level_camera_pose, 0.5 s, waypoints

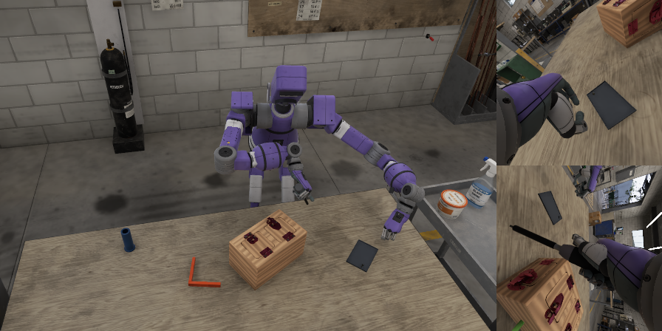R 238 1150 1125, -39 77 -51, 82 4 -56, 0, tips 65 96 78, 21 30 72, 6 27 61, -11 24 56. L 634 1257 1045, 0 100 0, 64 -1 77, 7, tips 17 -31 106, 18 -63 108, 6 -43 74, -10 -40 66. Base. Camera 1386, 2 64 77, 100 -3 0
R559787531461577449582504444000t500500500i500500500m500500500r500500500 L658814511500600500564499577007t500500500i500500500m500500500r500500500 B500500500

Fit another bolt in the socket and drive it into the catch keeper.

R552775525474564428595505470000t500499503i500500495m499504497r500503494
